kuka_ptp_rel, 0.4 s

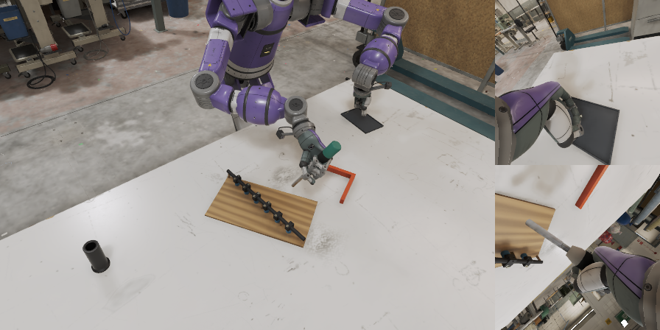R joints 88 46 -65 94 3 -60 -33, 699 -312 928, 64 -76 -11, 65 62 -45, 0, tips 35 64 103, 20 38 68, 6 37 67, -10 35 60. L joints 112 39 -103 105 82 -101 -154, 441 200 790, 23 -3 -97, 68 -71 18, 0, tips 18 -41 106, 19 -54 107, 6 -45 63, -10 -43 55. Torso joints 371. Base. Camera 1149 -800 1596, -61 39 -69, 53 85 1

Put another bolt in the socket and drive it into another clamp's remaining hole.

R: PTP_REL {A1 3.86, A2 -4.50, A3 -0.72, A4 -4.97, A5 19.10, A6 3.09, A7 -7.35}
L: PTP_REL {A1 0.41, A2 -0.66, A3 -1.42, A4 4.37, A5 -10.63, A6 4.11, A7 -0.63}
SET_torso({t1 1.4})
